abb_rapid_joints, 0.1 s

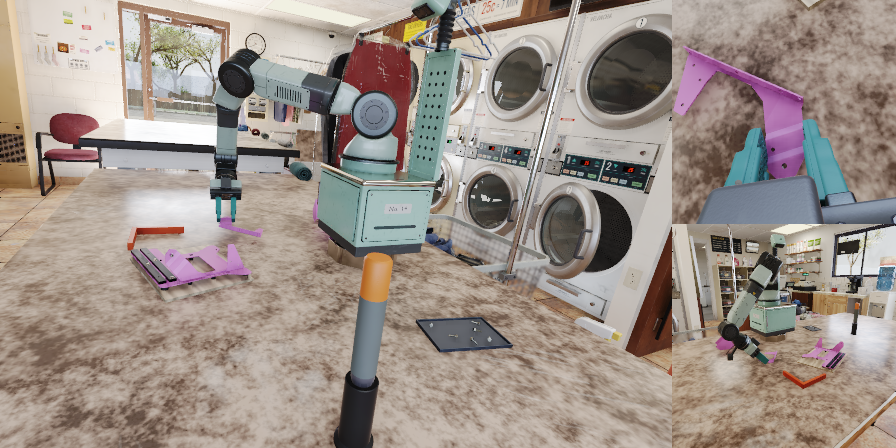R joints 30 74 -33 90 -118 -79 1, 330 -286 37, 9 68 -73, 99 -14 -1, 32. Camera 500 835 371, -42 -86 -28, -91 41 10
MoveAbsJ [30.1,73.9,-33.0,89.9,-117.6,-79.3,1.4], vmax, fine, tool0;
g_MoveTo 31.9;

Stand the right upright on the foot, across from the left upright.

MoveAbsJ [22.3,69.7,-36.8,93.6,-120.2,-74.6,4.8], vmax, fine, tool0;
g_MoveTo 26.7;
